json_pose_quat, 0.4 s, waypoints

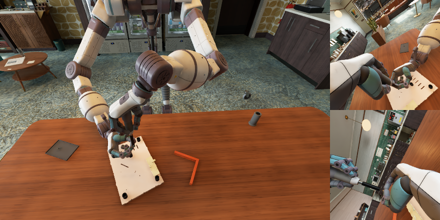R 738 -87 923, 26 94 21, 97 -25 -6, 0, tips 24 50 133, 27 67 136, 9 56 79. L 743 -83 1058, 4 5 -100, -27 96 3, 17, tips 23 -38 152, 34 -80 154, 9 -70 152. Base. Camera 1112 38 1487, -73 3 -68, 5 100 -2
{"right": {"position": [0.738, -0.087, 0.923], "rotation": [0.492, -0.511, -0.365, -0.604], "gripper": 0.000, "thumb": [0.024, 0.050, 0.133], "index": [0.027, 0.067, 0.136], "middle": [0.009, 0.056, 0.079]}, "left": {"position": [0.743, -0.083, 1.058], "rotation": [0.022, -0.133, 0.991, 0.020], "gripper": 0.017, "thumb": [0.023, -0.038, 0.152], "index": [0.034, -0.080, 0.154], "middle": [0.009, -0.070, 0.152]}, "base": [0.000, 0.000, 0.000]}

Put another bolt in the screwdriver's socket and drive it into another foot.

{"right": {"position": [0.737, -0.087, 0.924], "rotation": [0.493, -0.511, -0.367, -0.601], "thumb": [0.026, 0.058, 0.130], "index": [0.029, 0.057, 0.130], "middle": [0.009, 0.055, 0.080]}, "left": {"position": [0.748, -0.079, 1.072], "gripper": 0.002, "thumb": [0.027, -0.070, 0.139], "index": [0.030, -0.059, 0.146], "middle": [0.008, -0.063, 0.148]}, "base": [0.000, 0.000, 0.001]}
